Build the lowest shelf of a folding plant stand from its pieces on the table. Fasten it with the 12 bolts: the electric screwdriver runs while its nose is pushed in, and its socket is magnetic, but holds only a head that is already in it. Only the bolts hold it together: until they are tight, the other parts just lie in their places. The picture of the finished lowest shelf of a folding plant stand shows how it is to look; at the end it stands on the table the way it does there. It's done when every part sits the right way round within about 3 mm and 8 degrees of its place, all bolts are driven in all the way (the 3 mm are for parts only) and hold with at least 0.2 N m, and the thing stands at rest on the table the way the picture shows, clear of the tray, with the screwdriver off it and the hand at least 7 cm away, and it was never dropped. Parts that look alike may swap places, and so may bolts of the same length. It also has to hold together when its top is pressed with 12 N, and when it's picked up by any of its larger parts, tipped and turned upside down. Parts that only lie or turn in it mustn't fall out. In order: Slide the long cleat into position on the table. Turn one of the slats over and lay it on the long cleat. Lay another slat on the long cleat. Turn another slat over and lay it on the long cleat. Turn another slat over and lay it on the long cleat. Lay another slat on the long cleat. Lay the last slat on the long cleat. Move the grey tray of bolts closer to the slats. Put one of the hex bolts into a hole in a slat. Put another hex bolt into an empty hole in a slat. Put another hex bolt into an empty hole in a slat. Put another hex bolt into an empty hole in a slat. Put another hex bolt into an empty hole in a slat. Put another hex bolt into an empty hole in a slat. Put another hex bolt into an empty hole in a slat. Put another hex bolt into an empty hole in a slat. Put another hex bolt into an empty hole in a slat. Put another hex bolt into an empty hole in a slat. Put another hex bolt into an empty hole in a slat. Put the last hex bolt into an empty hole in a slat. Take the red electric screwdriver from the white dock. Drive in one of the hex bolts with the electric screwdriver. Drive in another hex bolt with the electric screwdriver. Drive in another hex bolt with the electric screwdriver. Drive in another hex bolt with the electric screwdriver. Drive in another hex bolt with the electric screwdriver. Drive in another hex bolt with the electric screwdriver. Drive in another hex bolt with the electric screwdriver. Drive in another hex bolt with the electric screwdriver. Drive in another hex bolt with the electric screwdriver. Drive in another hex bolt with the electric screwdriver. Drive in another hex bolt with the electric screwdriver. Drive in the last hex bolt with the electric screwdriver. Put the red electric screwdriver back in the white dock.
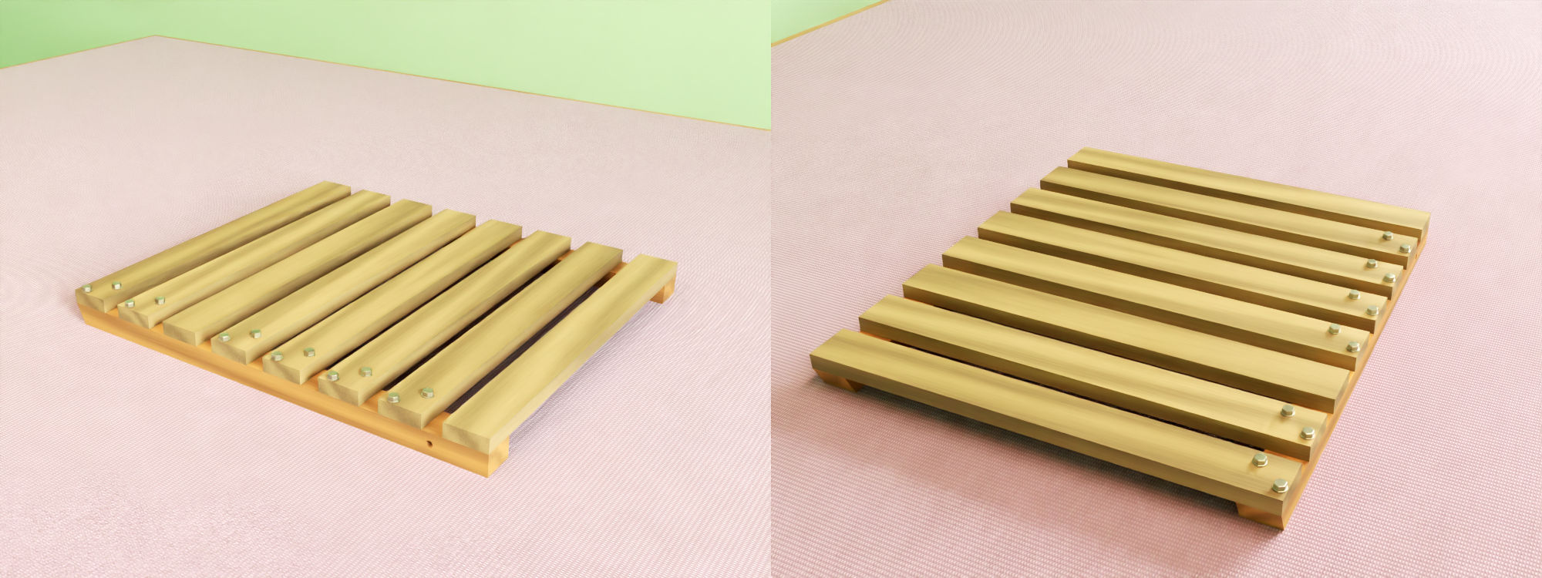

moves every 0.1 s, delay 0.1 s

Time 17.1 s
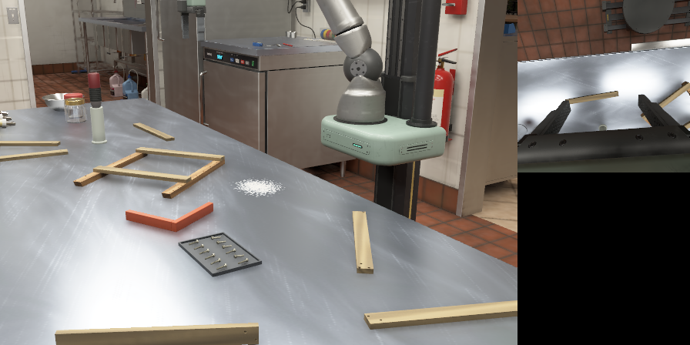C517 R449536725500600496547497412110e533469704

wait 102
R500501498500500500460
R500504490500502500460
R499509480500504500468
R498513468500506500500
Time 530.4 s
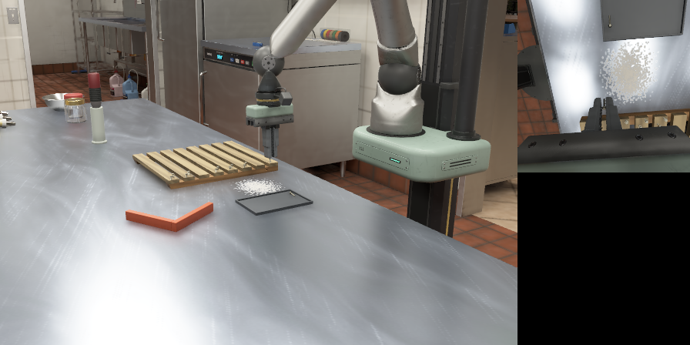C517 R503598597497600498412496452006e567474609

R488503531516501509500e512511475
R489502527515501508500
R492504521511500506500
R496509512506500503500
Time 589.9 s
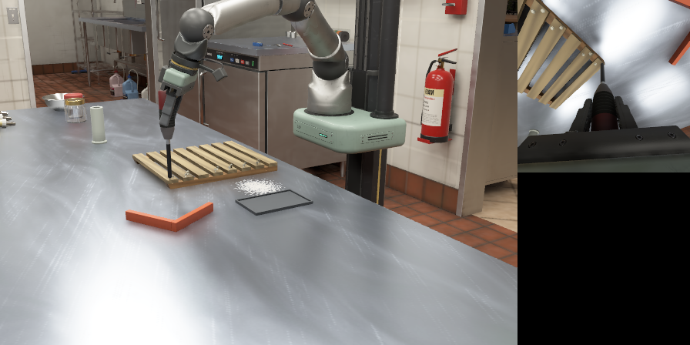C517 R446573577464593503481495402035e523505646

R500506500
hold
hold
R500505500
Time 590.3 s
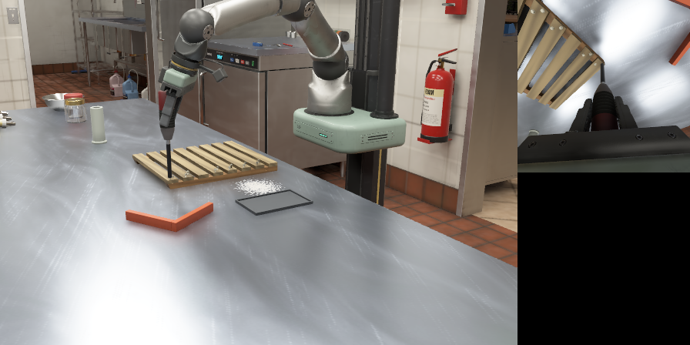C517 R446573577464593503481495402035e523505646

hold
R500506500
hold
hold
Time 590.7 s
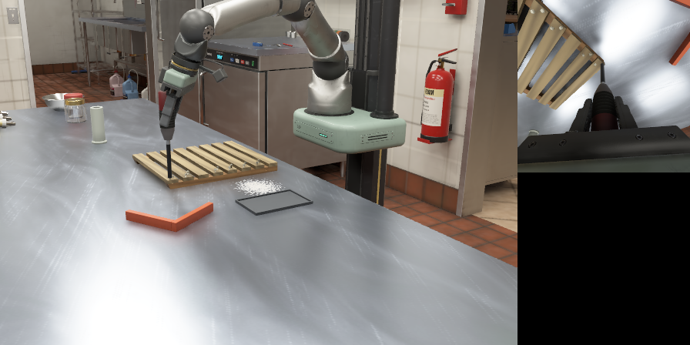C517 R446573577464593503481495402035e523505646

hold
hold
hold
hold
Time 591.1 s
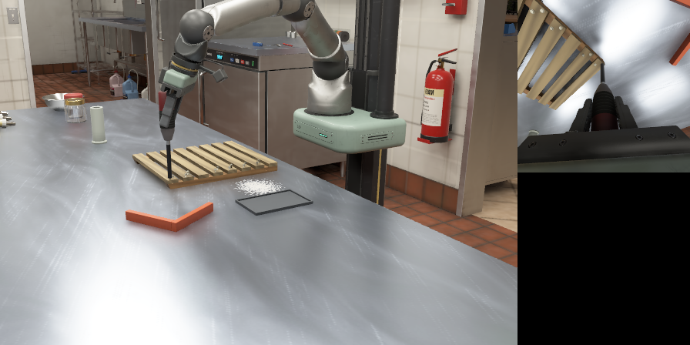C517 R446574577464593503481495402035e523505646

hold
R500506500
hold
hold
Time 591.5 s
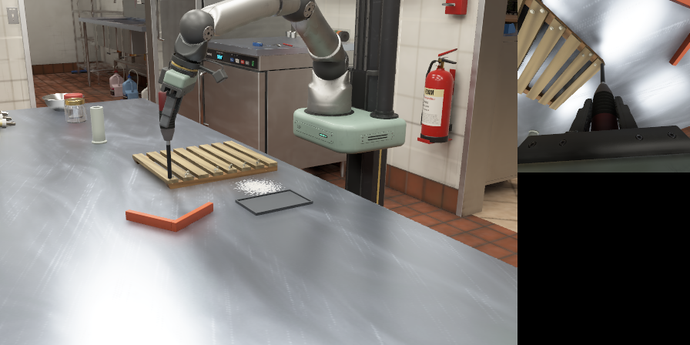C517 R446574577464593503481495402035e523505646

hold
hold
hold
hold
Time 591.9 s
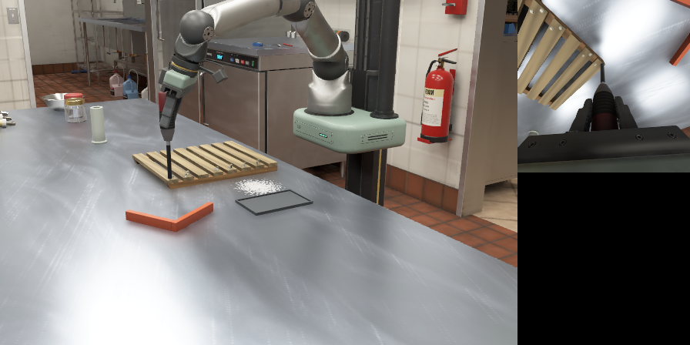C517 R446574577464593503481495402035e523505646

R500506500
hold
hold
hold
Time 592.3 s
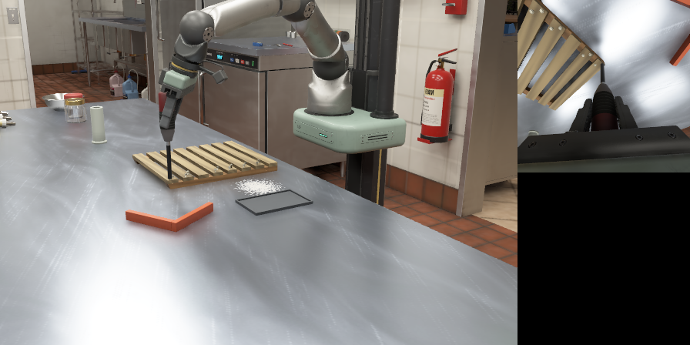C517 R446574577464593503481495402035e523505646

hold
R500506500
hold
hold
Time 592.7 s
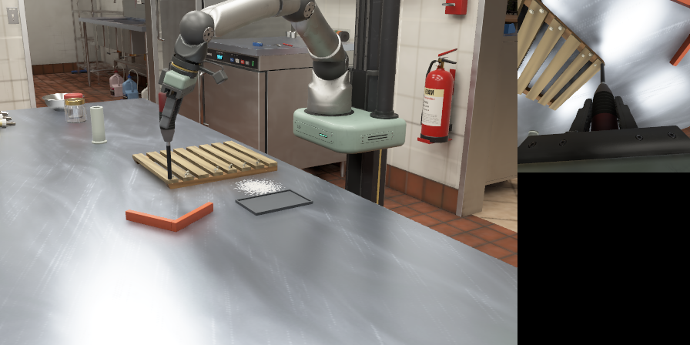C517 R446574577464593503481495402035e523505646

hold
hold
hold
hold
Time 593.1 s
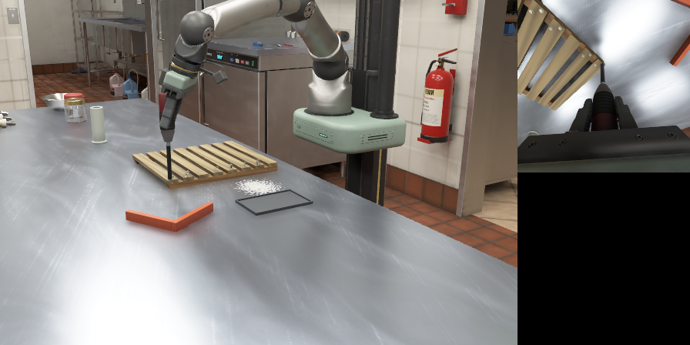C517 R446574577464593503481495402035e523505646

hold
hold
R500506501
hold
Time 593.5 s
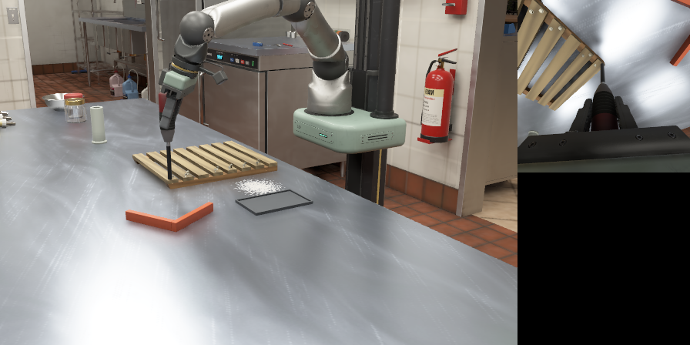C517 R446575577464593503481495402035e523505646

hold
hold
hold
hold
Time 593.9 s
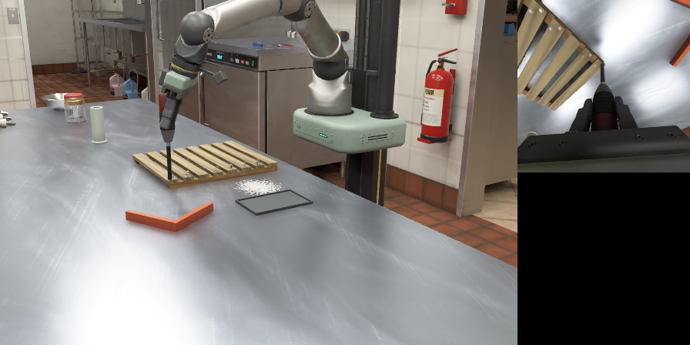C517 R446575577464593502481495402035e523505646

hold
hold
hold
hold
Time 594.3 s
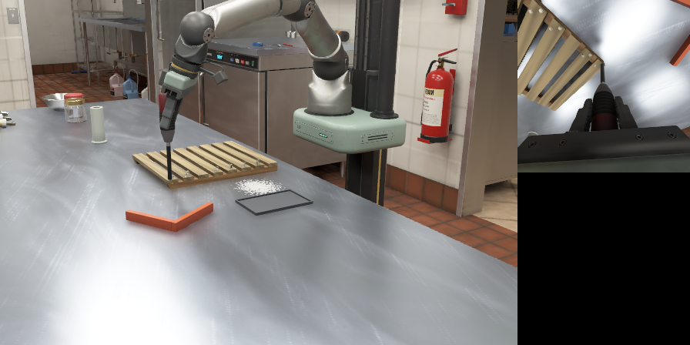C517 R446575577464593502481495402035e523505646

hold
hold
hold
hold
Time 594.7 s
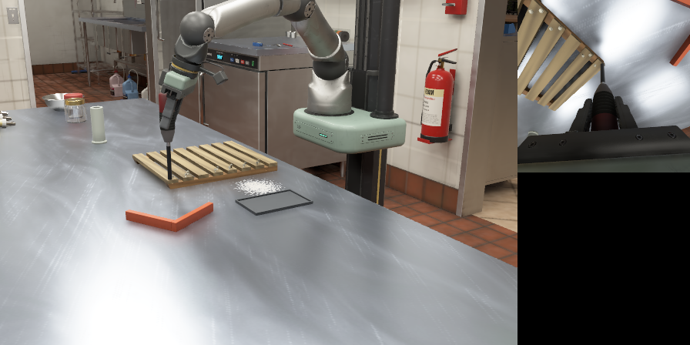C517 R446575577464593502481495402035e523505646

hold
hold
hold
hold
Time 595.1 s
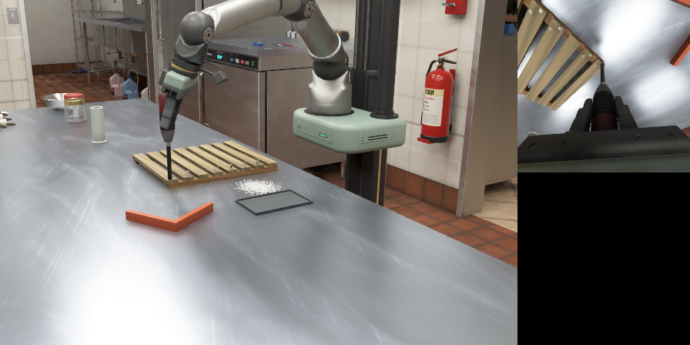C517 R446575577464593502481495402035e523505646

hold
hold
hold
hold
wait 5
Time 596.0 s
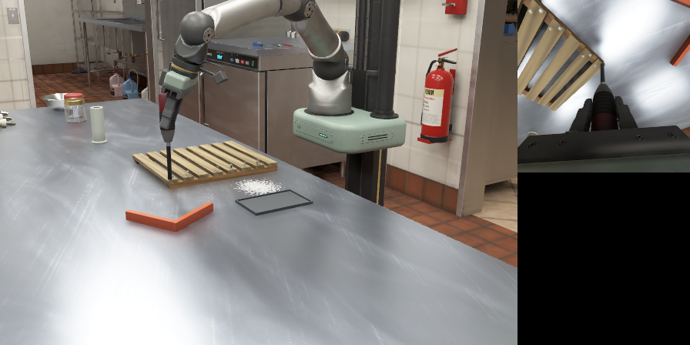C517 R446575577464593502481495402035e523505646

hold
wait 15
R500503500
R500500500
R500499503498500500500
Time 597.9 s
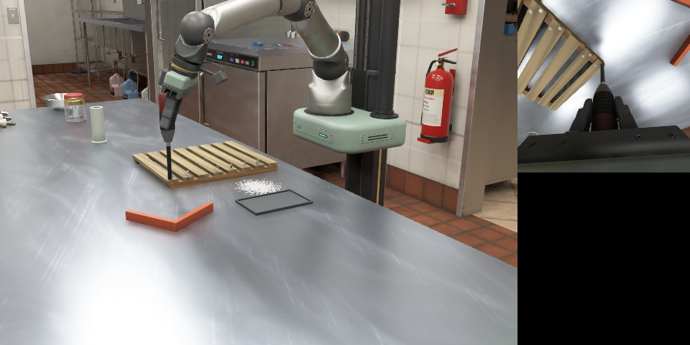C517 R446574577464593502481495402035e523505646

R501498507495500500500
R502498512491500501500e514473514
R503500518487500502500
R503502522484500503500
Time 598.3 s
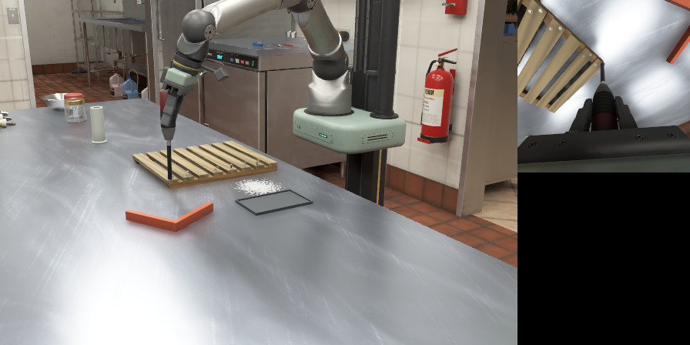C517 R446574580463593494481486403035e526498650

R503503523484500502500
R503504522485501502500
R503505520486501502500
R503503516490500501500
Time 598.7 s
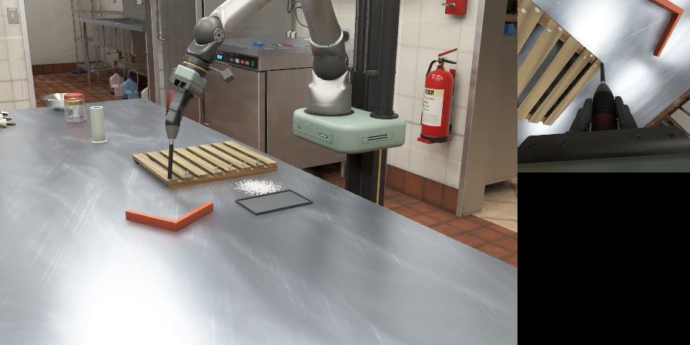C517 R447574589458585469483459410035e530482663

R502499510494500501500
R500493502499500500500
R500487495503500499500
R502484492509500499500
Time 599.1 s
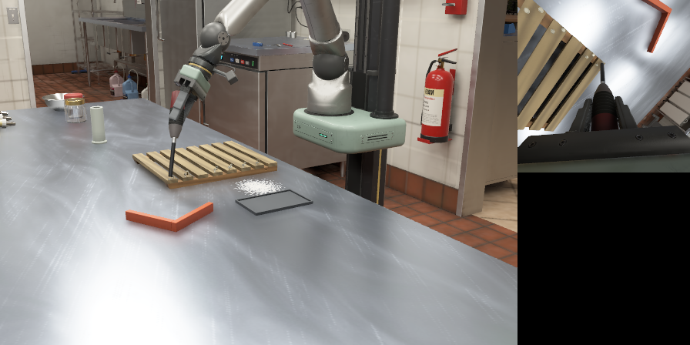C517 R448574594457581461483450415035e529477670

R508485492515500498500
R511487492518500497500
R511490492518500497500
R511495492518500497500
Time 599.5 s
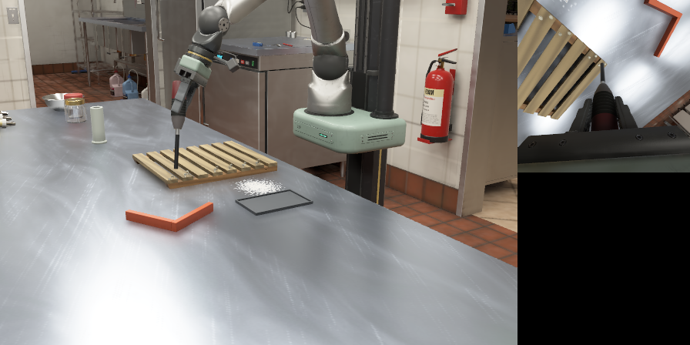C517 R451568590460589478482469407035e534481663

R511499491519500498500
R508500493514500498500
R504500497506500499500
R500499501
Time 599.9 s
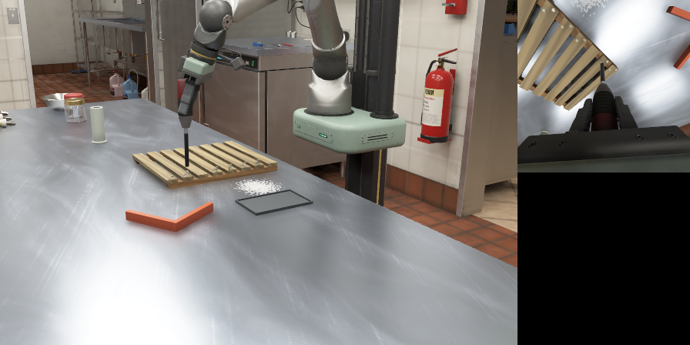C517 R456568587464593501481494402035e534490653

hold
hold
hold
hold
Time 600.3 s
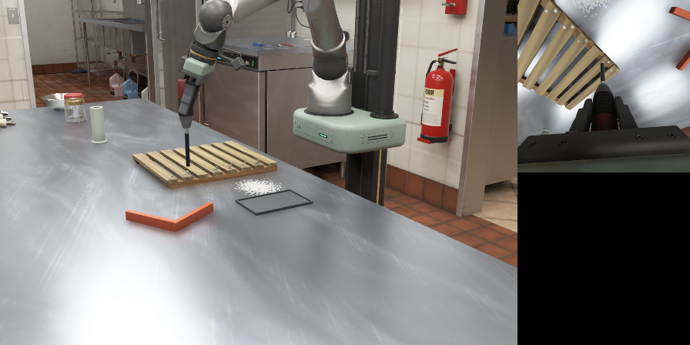C517 R456568587464593502481495402035e534491653

hold
hold
hold
hold
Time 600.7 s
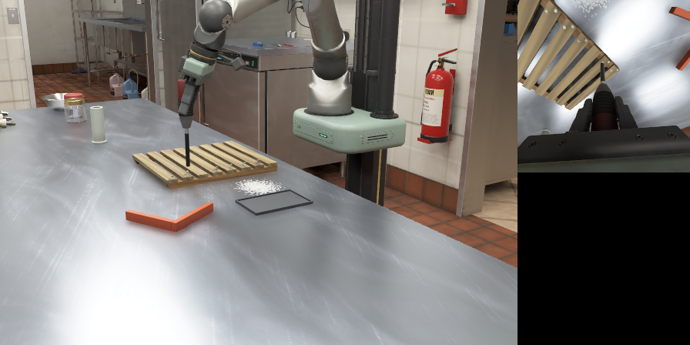C517 R456568587464593502481495402035e534491653

hold
hold
hold
hold
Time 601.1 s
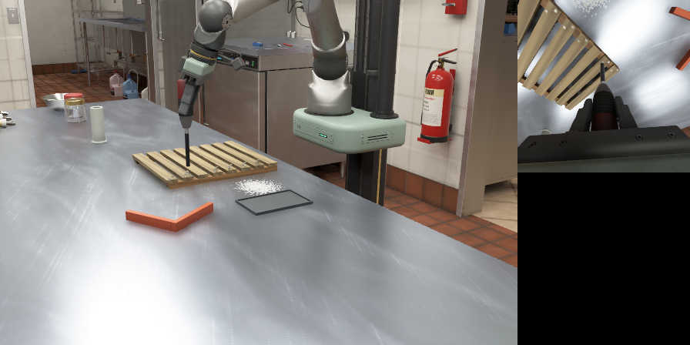C517 R456568587464593502481495402035e534491653

hold
R499502500
R499504500
R499505500
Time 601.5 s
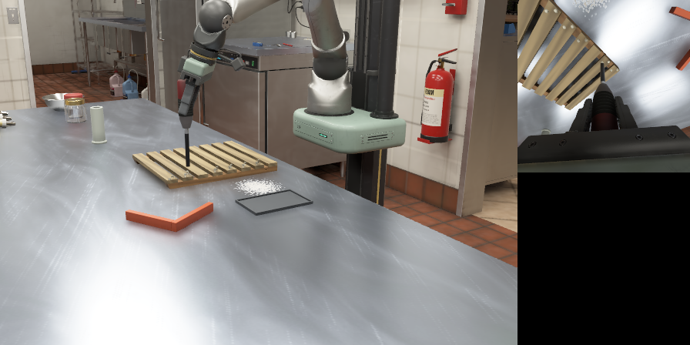C517 R456568587464593502481495402035e534491652

R500504500
R500503500
R501503501
R501502501
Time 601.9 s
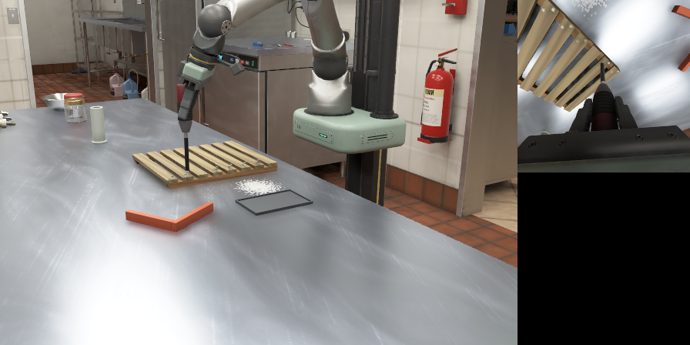C517 R455571587464593502481495402035e534492652

R501502500
R500503500
hold
R500501500
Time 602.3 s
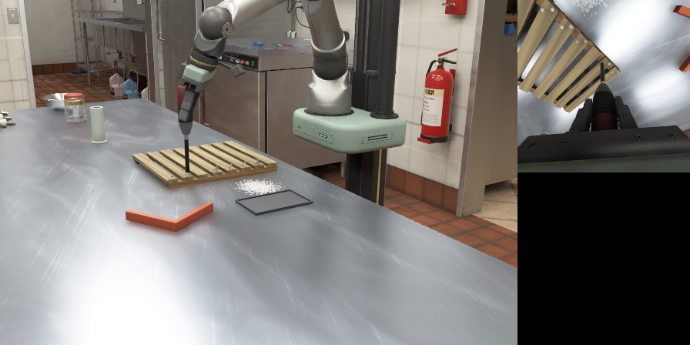C517 R455572587464593502481495402035e534492652

R500502500
hold
hold
R500503500
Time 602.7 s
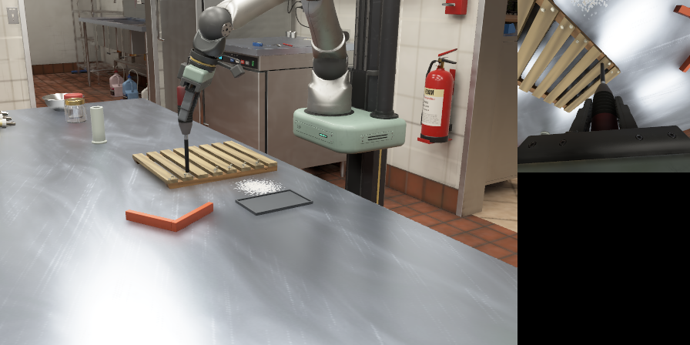C517 R455572587464593502481495402035e534492652

R500504500
R500504500
R500504500
hold
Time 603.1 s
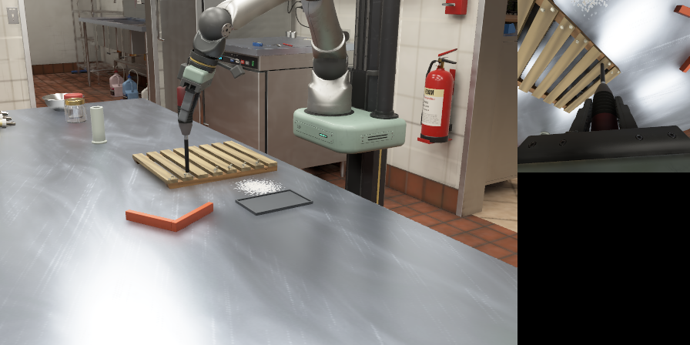C517 R455573587464593502481495402035e534492652

hold
hold
hold
hold
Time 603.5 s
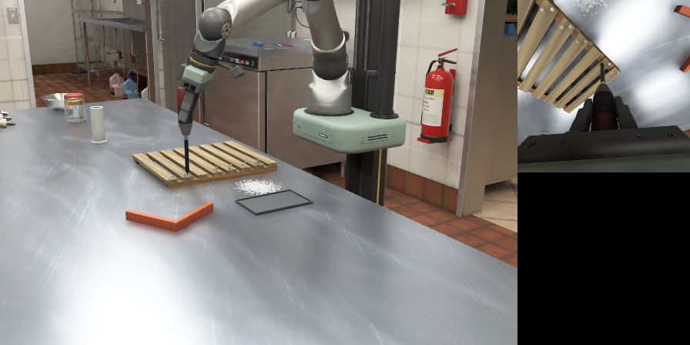C517 R455573587464593502481495402035e534492652

hold
hold
hold
hold
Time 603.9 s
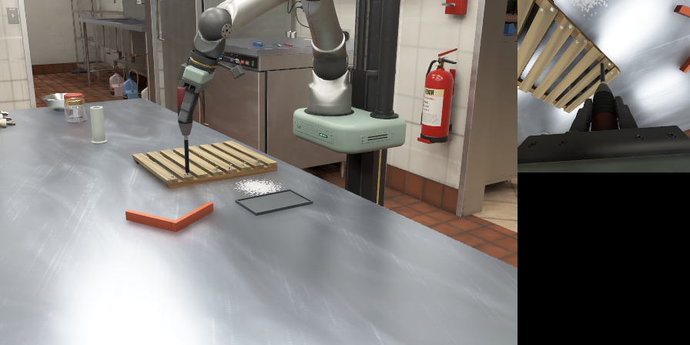C517 R455573587464593502481495402035e534492652

R500505500
R500506500
hold
hold
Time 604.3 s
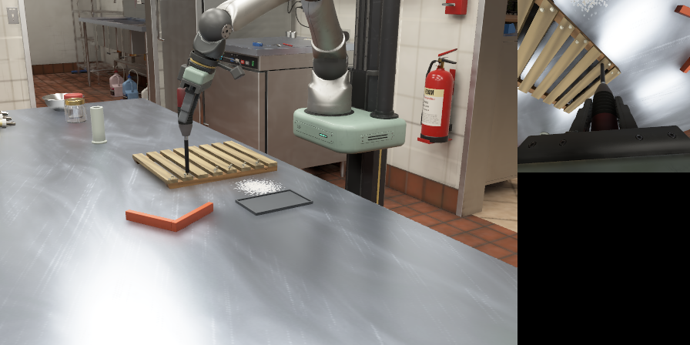C517 R455573587464593502481495402035e534492651

R500505500
hold
hold
hold
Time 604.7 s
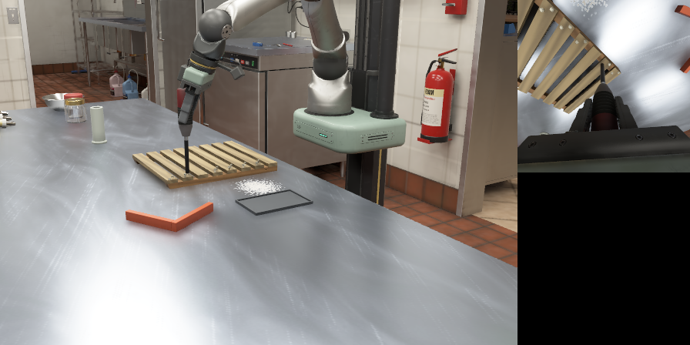C517 R455574587464593502481495402035e534492651

hold
hold
hold
hold
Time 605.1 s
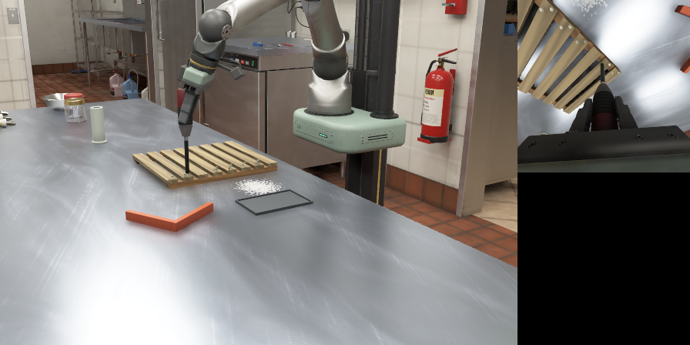C517 R455574587464593502481495402035e534492651

hold
R500505500
hold
hold
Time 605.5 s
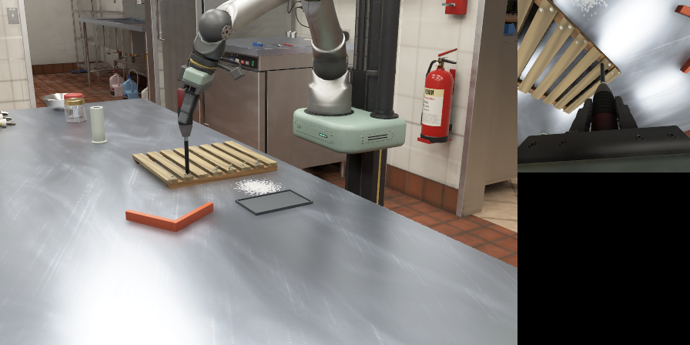C517 R455574587464593502481495402035e534492651

hold
hold
R500505500
hold
